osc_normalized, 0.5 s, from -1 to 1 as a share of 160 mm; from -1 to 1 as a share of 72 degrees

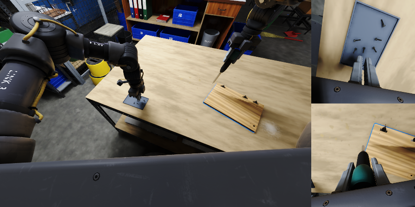R 601 -427 236, -2 8 -100, -23 -97 -8, 36. L 512 81 48, 1 -1 -100, 94 -33 1, 6. Base. Camera 121 -4 579, 54 -3 -84, -5 -100 0

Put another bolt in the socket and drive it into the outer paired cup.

[0.069, -0.417, -0.128, -0.051, -0.006, -0.261, 1.00, 0.000, 0.003, -0.024, 0.010, 0.005, 0.013, 0.85, 0.000, 0.000, 0.000]
